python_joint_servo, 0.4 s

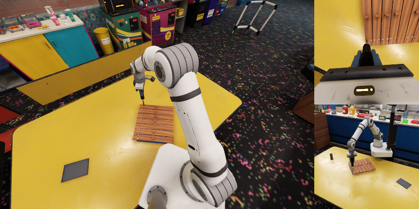R joints -52 41 87 0 53 -56, 429 480 196, 0 0 -100, -95 -31 0, 30. Torso joints 525. Base. Head 22 55. Camera -10 177 785, 53 22 -82, 38 -92 0
arm.servo_j([-0.914, 0.708, 1.515, -0.001, 0.919, -0.972])
arm.gripper.move(0.030)
torso.move(0.525)
base.move(0.000, 0.000, 0.000)
head.move(0.391, 0.959)

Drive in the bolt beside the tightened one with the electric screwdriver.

arm.servo_j([-0.922, 0.674, 1.536, -0.005, 0.934, -0.960])
arm.gripper.move(0.000)
base.move(0.000, 0.000, -0.001)
head.move(0.390, 0.958)
